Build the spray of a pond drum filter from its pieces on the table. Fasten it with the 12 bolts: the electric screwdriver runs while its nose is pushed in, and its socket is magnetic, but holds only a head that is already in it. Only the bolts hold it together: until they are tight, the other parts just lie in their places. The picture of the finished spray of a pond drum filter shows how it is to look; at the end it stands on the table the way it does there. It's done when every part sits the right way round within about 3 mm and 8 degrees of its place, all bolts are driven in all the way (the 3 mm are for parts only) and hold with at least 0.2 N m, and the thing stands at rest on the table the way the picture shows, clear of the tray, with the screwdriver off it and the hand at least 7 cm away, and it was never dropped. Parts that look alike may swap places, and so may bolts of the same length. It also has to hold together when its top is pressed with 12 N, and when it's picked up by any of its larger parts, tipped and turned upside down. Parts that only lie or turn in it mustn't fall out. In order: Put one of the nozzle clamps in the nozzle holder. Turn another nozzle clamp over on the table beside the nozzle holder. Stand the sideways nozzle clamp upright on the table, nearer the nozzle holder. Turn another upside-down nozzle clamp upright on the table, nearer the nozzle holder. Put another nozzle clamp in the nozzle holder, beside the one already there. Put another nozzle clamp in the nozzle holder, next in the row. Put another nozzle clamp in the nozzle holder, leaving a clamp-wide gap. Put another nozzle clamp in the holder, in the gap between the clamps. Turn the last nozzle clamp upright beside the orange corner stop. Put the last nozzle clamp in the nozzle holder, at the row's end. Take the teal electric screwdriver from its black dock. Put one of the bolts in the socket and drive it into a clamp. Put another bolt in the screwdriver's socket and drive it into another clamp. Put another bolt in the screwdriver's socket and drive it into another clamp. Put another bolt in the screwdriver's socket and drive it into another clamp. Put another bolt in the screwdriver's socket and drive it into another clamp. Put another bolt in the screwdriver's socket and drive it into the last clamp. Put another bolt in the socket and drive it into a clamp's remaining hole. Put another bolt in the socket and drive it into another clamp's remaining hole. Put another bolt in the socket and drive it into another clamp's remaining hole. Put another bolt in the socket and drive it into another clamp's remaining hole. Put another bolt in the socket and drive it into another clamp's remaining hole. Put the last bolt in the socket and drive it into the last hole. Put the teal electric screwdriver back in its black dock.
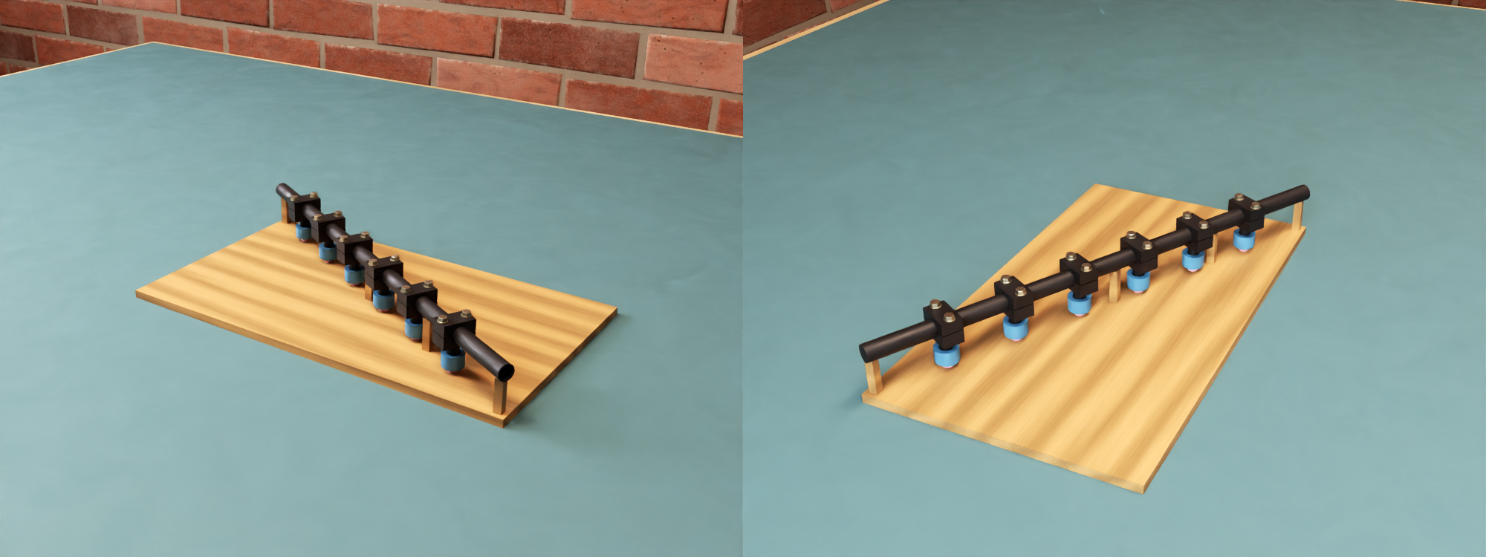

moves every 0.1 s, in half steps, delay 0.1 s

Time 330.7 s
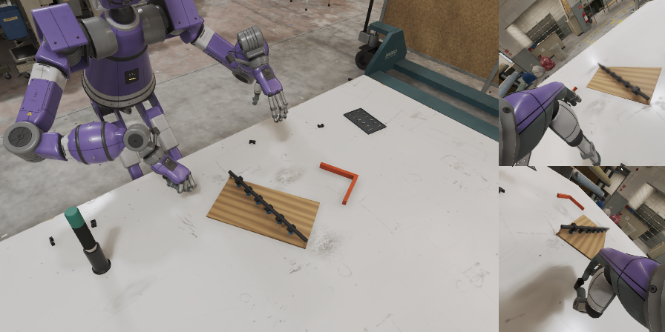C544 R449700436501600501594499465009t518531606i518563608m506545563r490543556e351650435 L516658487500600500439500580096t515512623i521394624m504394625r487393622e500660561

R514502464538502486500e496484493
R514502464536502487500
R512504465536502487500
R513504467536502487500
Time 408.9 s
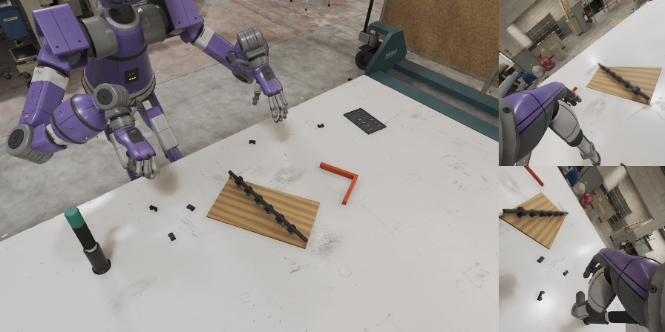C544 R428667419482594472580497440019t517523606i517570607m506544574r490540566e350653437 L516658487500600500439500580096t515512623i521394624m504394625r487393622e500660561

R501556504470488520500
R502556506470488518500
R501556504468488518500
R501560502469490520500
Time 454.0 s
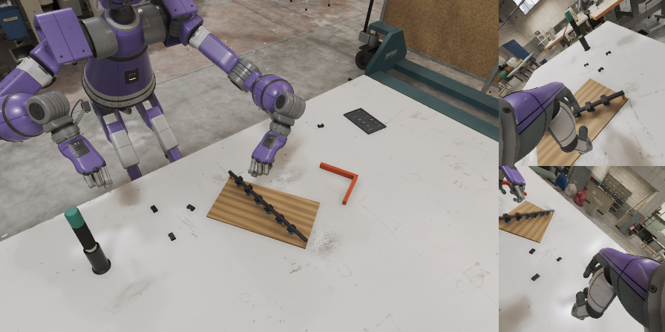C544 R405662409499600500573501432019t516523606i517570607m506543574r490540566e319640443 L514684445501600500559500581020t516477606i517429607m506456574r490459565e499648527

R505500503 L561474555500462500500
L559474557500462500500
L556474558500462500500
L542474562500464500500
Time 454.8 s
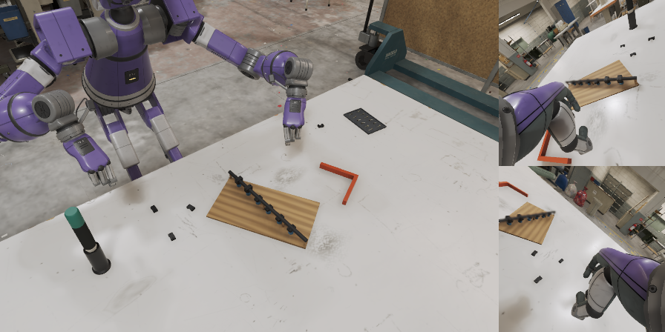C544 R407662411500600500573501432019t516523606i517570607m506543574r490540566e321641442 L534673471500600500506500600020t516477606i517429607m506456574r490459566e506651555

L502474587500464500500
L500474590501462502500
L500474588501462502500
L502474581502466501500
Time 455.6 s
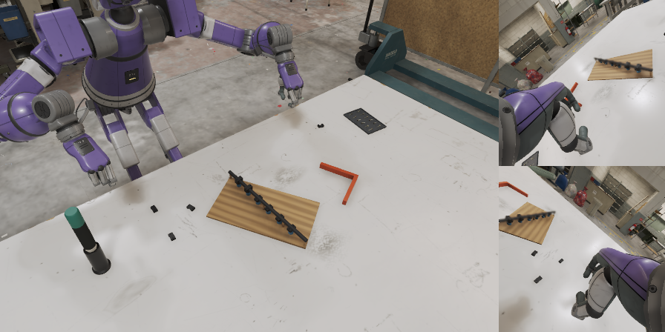C544 R407662411500600500573500432019t516523606i517570607m506543574r490540566e321641442 L535663505501600499457501590020t516477606i517429607m506456574r490459566e502646590

hold
hold
L502502499501500502500
hold
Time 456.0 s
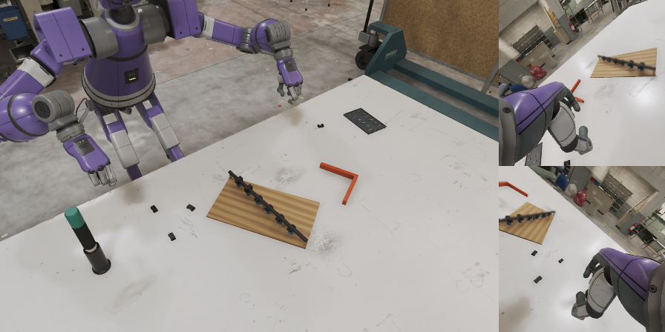C544 R407662411500600500573501432019t516523606i517570607m506543574r490540566e321641442 L535662507501600500454501589020t516477606i517429607m506456574r490459566e502646592

L500500500
hold
B503502500
B512506500
B525512500
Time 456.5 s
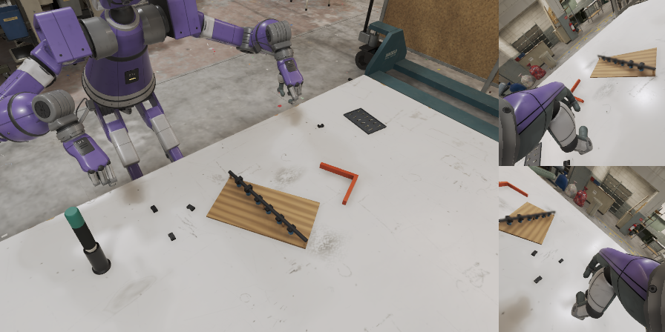C544 R407662411500600500573500432019t516523606i517570607m506543574r490540566e321641442 L535662507500600500454500589020t516477606i517429607m506456574r490459566e502646592

B537518500
B546523500
B554526500
B558528500
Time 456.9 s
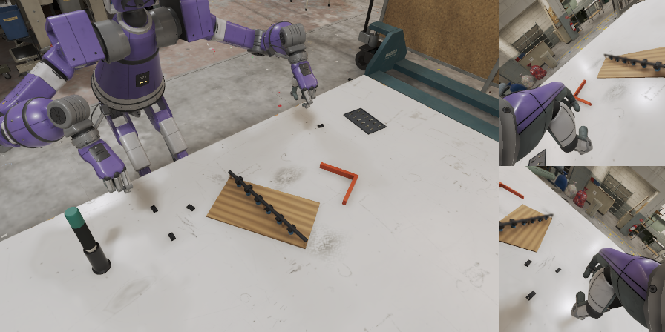C544 R421662404500600500573500432019t516523606i517570607m506543574r490540566e335641435 L549662500500600500454500589020t516477606i517429607m506456574r490459566e516646585

B557528500
B554527500
B549524500
B541521501
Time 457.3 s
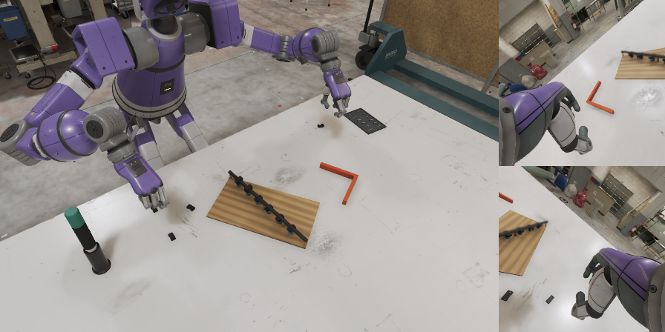C544 R445662391499600500573501432019t516523606i517570607m506543574r490540566e359641423 L573662488500600500454500589020t516477606i517429607m506456574r490459566e540646573

B532516501
B520510500
hold
hold
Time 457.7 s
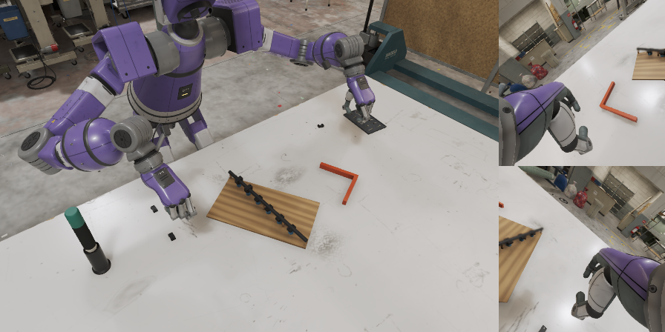C544 R460662384499600500573501432019t516523606i517570607m506543574r490540566e374641416 L588662481500600500454500589020t516477606i517429607m506456574r490459566e554646566

hold
hold
hold
hold
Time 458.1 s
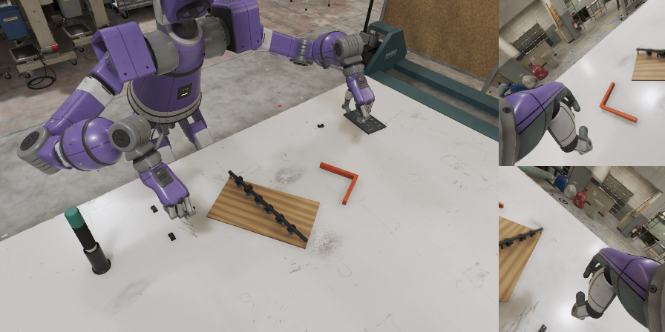C544 R459662385500600500573500432019t516523606i517570607m506543574r490540566e373641416 L587662482500600500454500589020t516477606i517429607m506456574r490459566e554646566

hold
hold
hold
hold
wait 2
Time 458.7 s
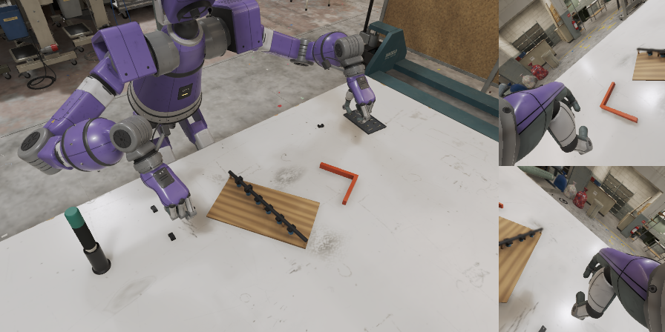C544 R460662384500600500573501432019t516523606i517570607m506543574r490540566e374641416 L587662481500600500454500589020t516477606i517429607m506456574r490459566e554646566

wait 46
R496508501
R493518504500502500500
R486536510500506500500
R478554517500508500500
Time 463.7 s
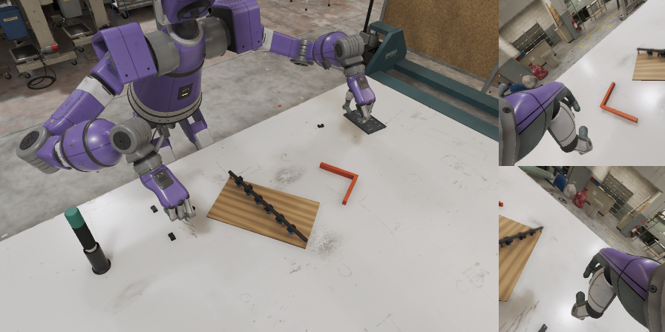C544 R459664385500600500573500431019t516523606i517570607m506543574r490540566e372642417 L587662481500600500454500589020t516477606i517429607m506456574r490459566e554646566

R470570520500508500500
R467580523500510500500
R466584525500512500500
R466582525500514500500
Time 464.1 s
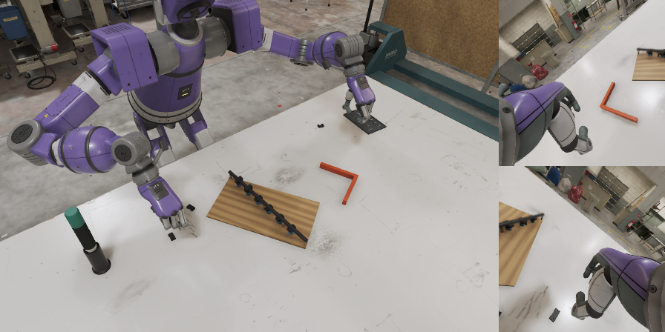C544 R452680390500600500568500426019t516523606i517570607m506543574r490540566e364641424 L587662481500600500454500589020t516477606i517429607m506456574r490459566e554646566

R469576520500516500500
R472568519500518500500
R481548512500516500500
R488532508498512501500
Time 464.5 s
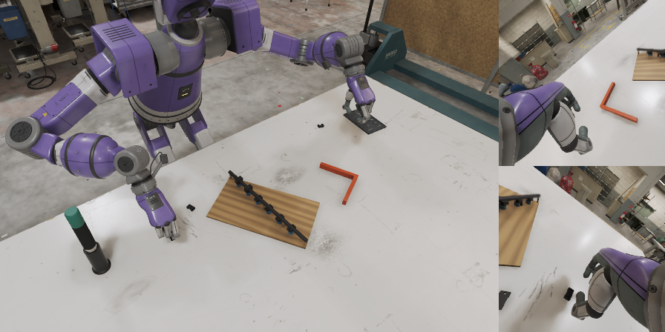C544 R446695394500600500558500419019t516523606i517570607m506543574r490540566e358643431 L587662481500600500454500589020t516477606i517429607m506456574r490459566e554646566

R495516504
hold
hold
hold
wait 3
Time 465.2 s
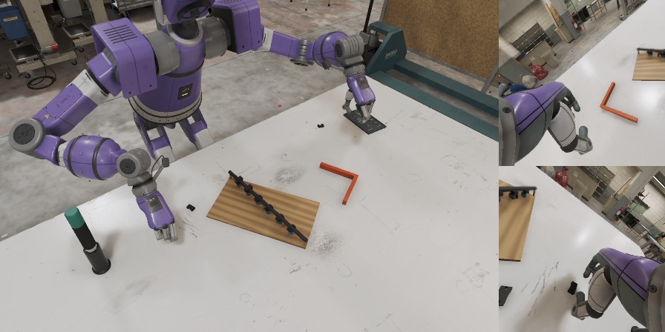C544 R445698395500600499555500417019t516523606i517570607m506543574r490540566e358646433 L587662481500600500454500589020t516477606i517429607m506456574r490459566e554646566

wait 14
R502508499
R504516501502500499500
R507524502
R507528504
R505526503
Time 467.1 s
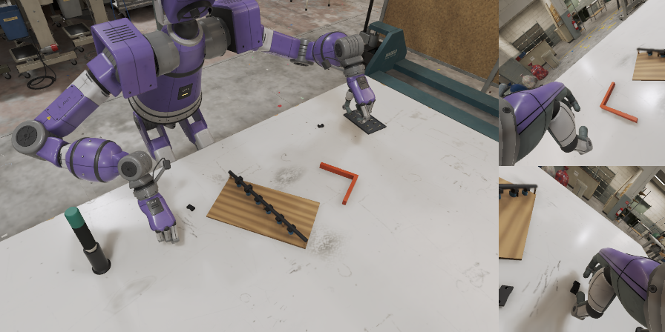C544 R446701395500600500555500417019t516523606i517570607m506543574r490540566e359648434 L587662481500600500454500589020t516477606i517429607m506456574r490459566e554646566

R502518499
R500510500
hold
hold
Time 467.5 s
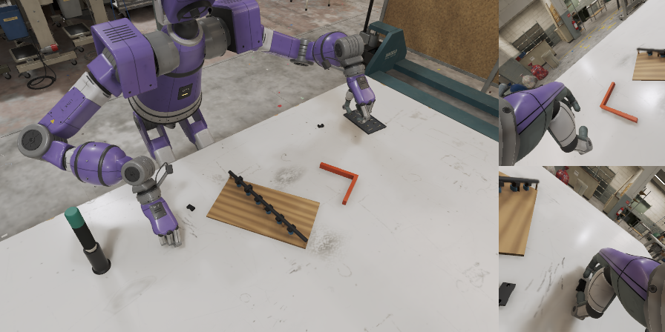C544 R447705395500600500555500417019t516523606i517570607m506543574r490540566e360651435 L587662481500600500454500589020t516477606i517429607m506456574r490459566e554646566

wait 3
R500502500
R500504500
R500504500
R500504500
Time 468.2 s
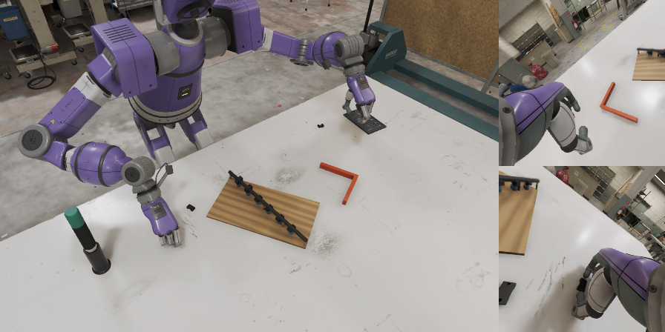C544 R447706395500600500555500417019t516523606i517570607m506543574r490540566e360651435 L587662481500600500454500589020t516477606i517429607m506456574r490459566e554646566

R500504500
hold
R500502500i500500501
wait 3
Ri500501501e503514510
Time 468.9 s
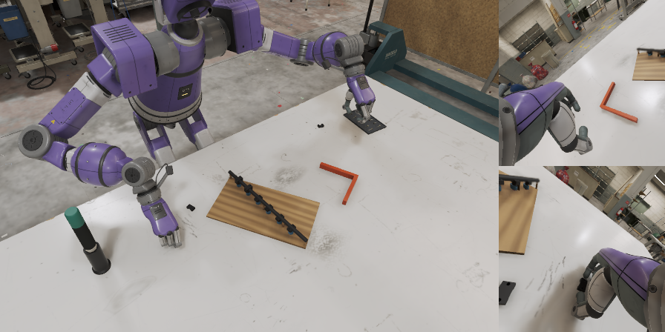C544 R447706395500600500555500417019t516523606i517570607m506543574r490540566e360652436 L587662481500600500454500589020t516477606i517429607m506456574r490459566e554646566

Rt501503500i500499500
Ri500498500
Rt501504499i501495499m500500497r500500497
Rt500505498i501494498
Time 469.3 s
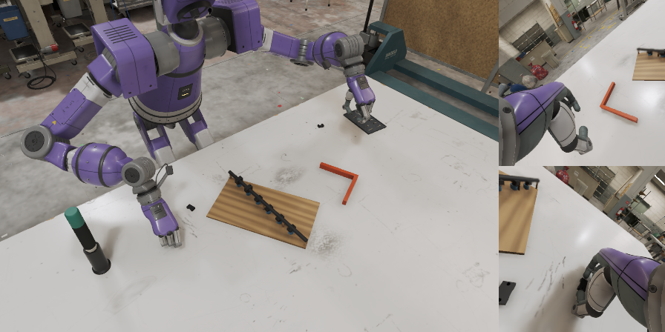C544 R447706395500600500555500417016t517526606i517569607m506543574r490540566e360653437 L587662481500600500454500589020t516477606i517429607m506456574r490459566e554646566

Rt500505499i501495499m500500497r500500497
Rt500504499i500496499m500500497r500500497
Rt500504500m500500497
Ri501496499m500500497r500501497
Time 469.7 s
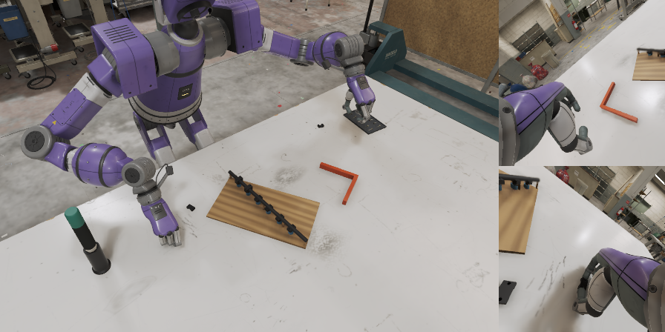C544 R447706395500600500555500417010t517529605i518564606m507543569r490540561e360653437 L587662481500600500454500589020t516477606i517429607m506456574r490459566e554646566

Rt501505499i501495499m500500497r500501497
Rm500500497
Rt501505498i501494499m500500497r500501497
Rt500506498
